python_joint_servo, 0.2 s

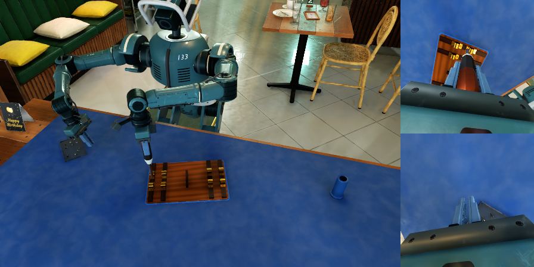R joints 81 63 -87 99 -79 79 -54, 446 -273 810, -7 29 -95, 100 -1 -7, 7. L joints 103 17 -95 75 -78 93 -4, 524 62 935, 0 0 -100, -88 -48 0, 30. Torso joints 283. Base. Camera 1201 519 1663, -72 -26 -64, -32 95 -3
right.servo_j([1.414, 1.097, -1.521, 1.736, -1.377, 1.376, -0.949])
right.gripper.move(0.007)
left.servo_j([1.804, 0.305, -1.655, 1.301, -1.357, 1.618, -0.072])
left.gripper.move(0.030)
torso.move(0.283)
base.move(0.000, 0.000, 0.000)

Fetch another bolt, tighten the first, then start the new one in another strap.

right.servo_j([1.467, 1.137, -1.575, 1.810, -1.591, 1.506, -0.847])
right.gripper.move(0.009)
left.servo_j([1.801, 0.305, -1.656, 1.303, -1.360, 1.614, -0.071])
left.gripper.move(0.000)
